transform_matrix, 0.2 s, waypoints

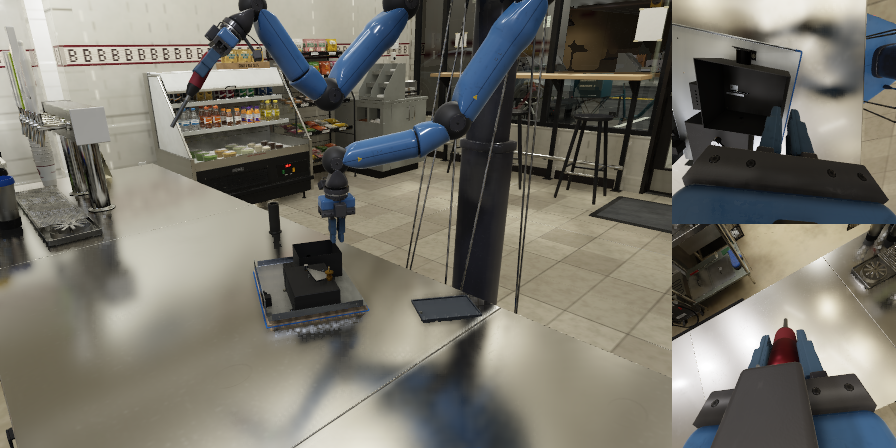R 689 -368 568, 69 -17 -71, -30 -95 -7, 36. L 466 -93 114, -2 -4 -100, -91 42 0, 12. Base. Camera 1234 821 597, -60 -72 -35, -76 65 -3
right matrix: 0.662 -0.298 0.688 0.689 -0.256 -0.952 -0.166 -0.368 0.705 -0.067 -0.706 0.568; gripper: 0.036
left matrix: -0.424 -0.905 -0.016 0.466 -0.904 0.425 -0.041 -0.093 0.044 -0.003 -0.999 0.114; gripper: 0.012
base: 0.000 0.000 0.000

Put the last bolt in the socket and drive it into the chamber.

right matrix: 0.668 -0.295 0.683 0.689 -0.253 -0.953 -0.164 -0.369 0.700 -0.063 -0.711 0.570; gripper: 0.000
left matrix: -0.426 -0.905 -0.007 0.466 -0.904 0.426 -0.027 -0.093 0.028 -0.005 -1.000 0.118
base: 0.000 0.000 0.001
